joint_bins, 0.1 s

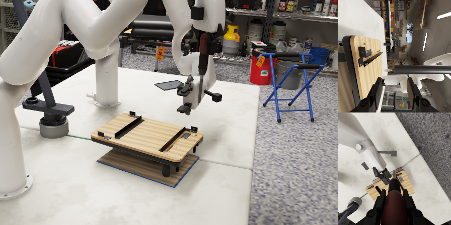R joints 17 39 51 50 -30 102 3, 511 70 364, 1 -1 -100, 78 -62 1, 34. L joints 2 25 1 128 85 91 -64, 457 61 173, -13 -99 -2, -2 -1 100, 50. Camera 670 -1010 610, -22 89 -40, 96 26 5

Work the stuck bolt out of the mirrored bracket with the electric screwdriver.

128 129 130 128 126 129 107 0 128 128 128 128 128 128 128 142
